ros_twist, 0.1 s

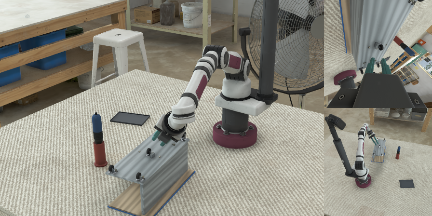R 441 -21 180, -35 -65 -68, 35 -76 55, 20. Camera 1475 824 887, -71 -57 -41, -61 79 -3

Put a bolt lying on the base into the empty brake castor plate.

twist: {linear: {x: -0.096, y: -0.039, z: -0.022}, angular: {x: -0.46, y: 0.89, z: 0.67}}
gripper: {position: 0.020}
